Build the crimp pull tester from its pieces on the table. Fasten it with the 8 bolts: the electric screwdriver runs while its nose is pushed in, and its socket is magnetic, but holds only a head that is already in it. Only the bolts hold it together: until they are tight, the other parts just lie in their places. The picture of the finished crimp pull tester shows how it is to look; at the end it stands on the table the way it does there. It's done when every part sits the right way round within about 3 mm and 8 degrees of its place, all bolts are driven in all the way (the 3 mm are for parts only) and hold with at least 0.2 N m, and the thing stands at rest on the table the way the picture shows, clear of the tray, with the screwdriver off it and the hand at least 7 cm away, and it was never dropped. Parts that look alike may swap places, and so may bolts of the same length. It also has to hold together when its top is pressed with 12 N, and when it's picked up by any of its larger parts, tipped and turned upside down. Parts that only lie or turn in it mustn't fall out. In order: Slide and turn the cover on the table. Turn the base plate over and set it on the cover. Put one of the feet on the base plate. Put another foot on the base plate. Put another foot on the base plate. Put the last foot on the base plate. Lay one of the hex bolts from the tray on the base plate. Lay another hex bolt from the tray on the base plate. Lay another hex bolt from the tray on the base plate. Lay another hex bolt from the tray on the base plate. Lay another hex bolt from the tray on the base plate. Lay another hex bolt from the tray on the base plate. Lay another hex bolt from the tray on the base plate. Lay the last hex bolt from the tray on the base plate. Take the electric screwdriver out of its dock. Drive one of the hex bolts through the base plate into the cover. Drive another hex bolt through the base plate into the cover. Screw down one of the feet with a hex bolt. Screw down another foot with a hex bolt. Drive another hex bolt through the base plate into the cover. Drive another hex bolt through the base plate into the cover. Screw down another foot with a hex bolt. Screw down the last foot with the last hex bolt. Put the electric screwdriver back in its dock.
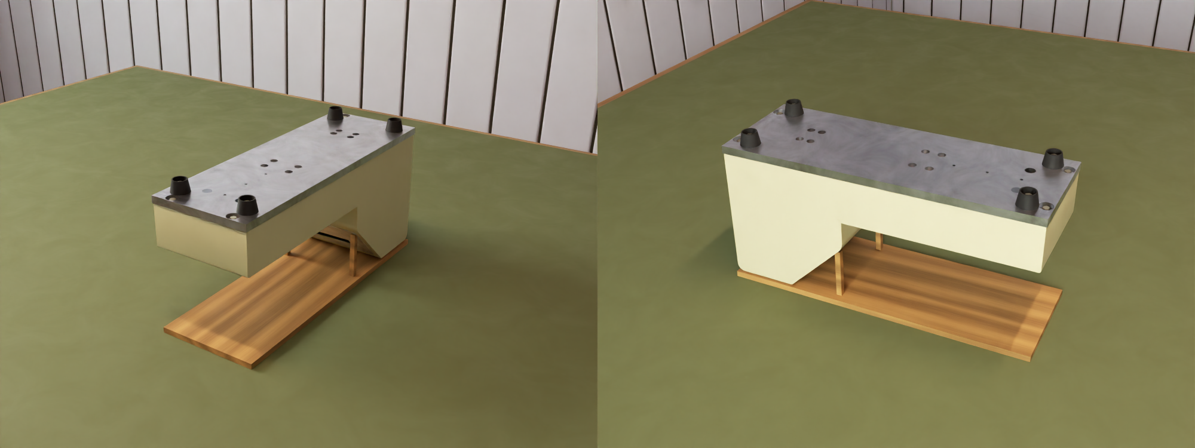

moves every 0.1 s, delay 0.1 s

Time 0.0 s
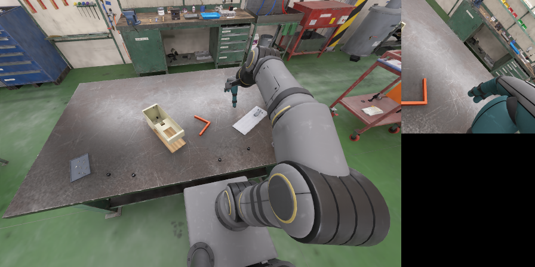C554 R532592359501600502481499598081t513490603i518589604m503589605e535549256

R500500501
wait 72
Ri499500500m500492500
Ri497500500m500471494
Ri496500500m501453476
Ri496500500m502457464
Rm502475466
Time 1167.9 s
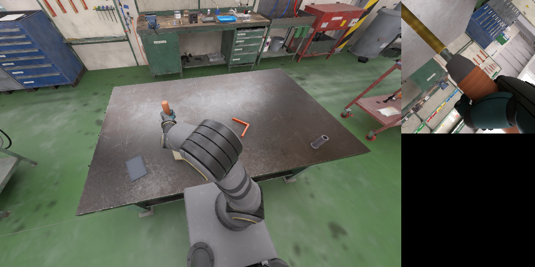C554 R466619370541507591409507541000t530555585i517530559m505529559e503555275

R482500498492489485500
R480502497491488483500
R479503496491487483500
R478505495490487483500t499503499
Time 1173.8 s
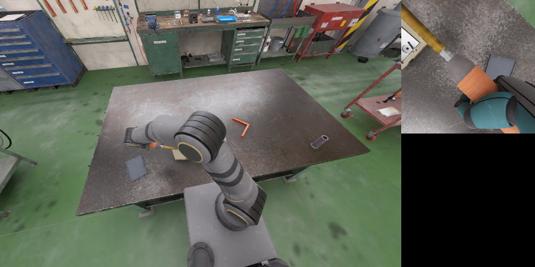C554 R432647344491548587476584451000t530555585i517530560m505529559e499561285

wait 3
R500500502
R495502510
R489506520499500499500
R483509529m500510488
R481512533
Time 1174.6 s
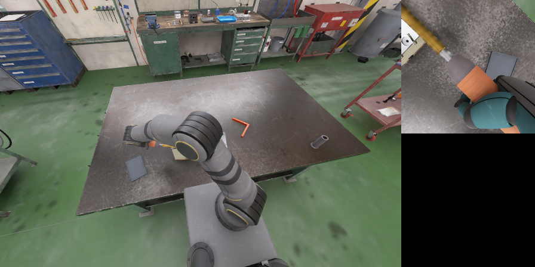C554 R429648348491548587477584451000t530555585i517530560m505529559e497562287

R484514528500500499500
R489514520
R494509511
R498504505
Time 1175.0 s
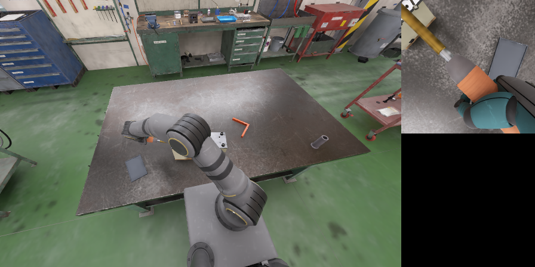C554 R424653356492548587478584451000t530555585i517530560m504529559e492570293

Rt498503499
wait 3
R501499500
R501500500
R501502500t498504498
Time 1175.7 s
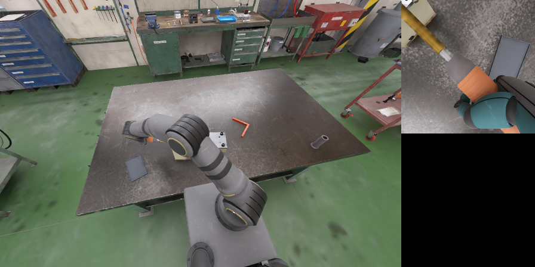C554 R424654357492548587478584451000t530554586i517530560m504529559e491572294

R500502500
R500502500
R501502500t498504497
R502503499
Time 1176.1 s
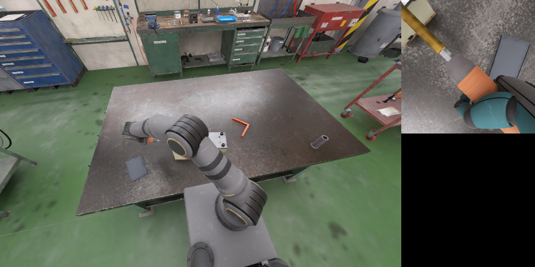C554 R423655357492548587478584451000t530555586i517530560m504529559e490572294

R502503499
R501503499
R501499500
hold
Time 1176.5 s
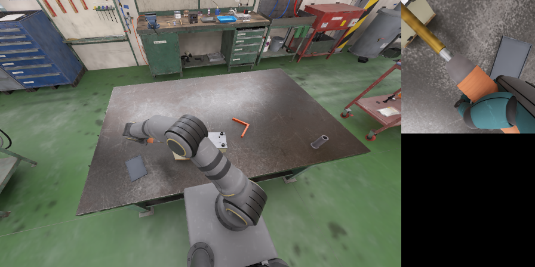C554 R424656357492548587478585451000t530555585i517530560m504529559e490573294

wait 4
Rt499503498
hold
hold
R501498500
R499494501i501508486
R496490500
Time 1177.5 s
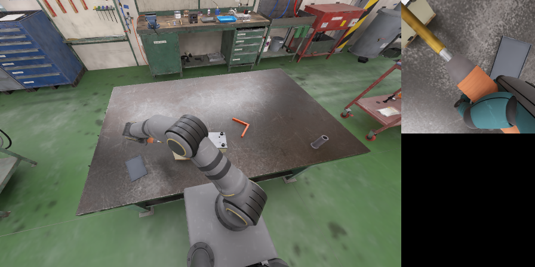C554 R424655357492548587478584451000t530555585i516530560m504529559e490572294

R492491499
R489496495t498503499
R491501491
R495504489
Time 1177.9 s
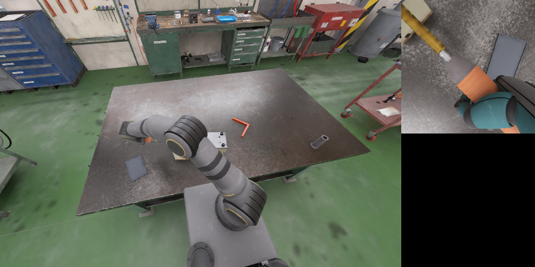C554 R420654356492548587478584451000t530555586i516530560m504529559e489573294

R499503491
Ri502508486
Rm501510488
hold
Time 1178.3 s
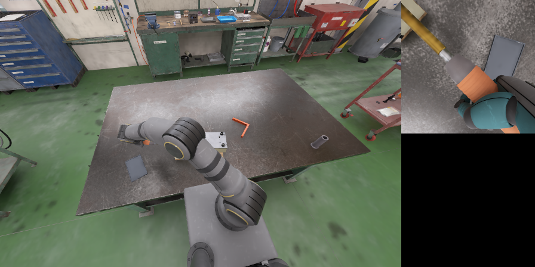C554 R420655353492548587478584451000t530555586i516530560m504529559e488573293

hold
hold
hold
Rm500510488
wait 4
Rt499503497
R501498499
R501498498
R502498497
R503498497
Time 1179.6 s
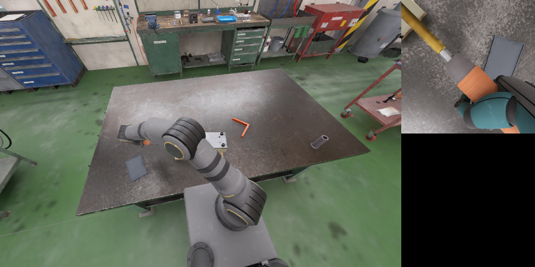C554 R420655353492548587478584451000t530555585i517530559m505529559e488573293

R504498498
Rt498503499m499510488
R503500500
hold
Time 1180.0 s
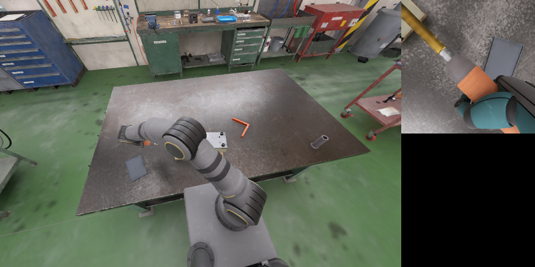C554 R421654352492548587478584451000t530555585i517530560m504529559e489572292

R502501500t499503499m500510488
R502501500
R502501500
R502501500
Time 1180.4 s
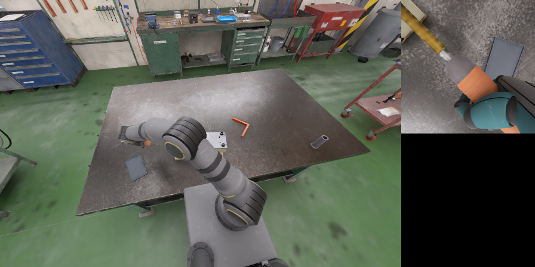C554 R421655352492548587478584451000t530555586i517530560m504529559e489572292

hold
Rt498503498
hold
Rm501510488
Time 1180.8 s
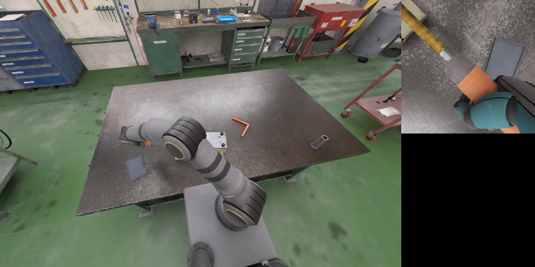C554 R421655352492548587478584451000t530555586i517530560m504529559e489572292

R501498500
hold
hold
hold
